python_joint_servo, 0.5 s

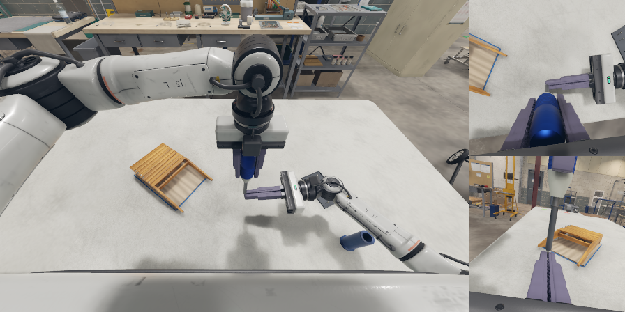R joints 10 40 -36 94 -58 59 -96, 366 -45 115, 0 98 -19, 100 0 -1, 2. L joints 91 9 -83 101 -87 96 92, 366 -32 260, 0 -1 -100, -1 -100 1, 37. Torso joints 408. Base. Head 0 52. Camera 145 0 610, 62 0 -79, 0 -100 0
right.servo_j([0.168, 0.702, -0.621, 1.638, -1.005, 1.037, -1.671])
right.gripper.move(0.002)
left.servo_j([1.596, 0.154, -1.450, 1.764, -1.521, 1.678, 1.605])
left.gripper.move(0.037)
torso.move(0.408)
base.move(0.000, 0.000, 0.000)
head.move(0.002, 0.907)

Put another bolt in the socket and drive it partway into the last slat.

right.servo_j([0.166, 0.702, -0.619, 1.637, -1.001, 1.041, -1.675])
right.gripper.move(0.000)
left.servo_j([1.602, 0.137, -1.454, 1.760, -1.522, 1.684, 1.618])
left.gripper.move(0.000)
head.move(0.003, 0.909)
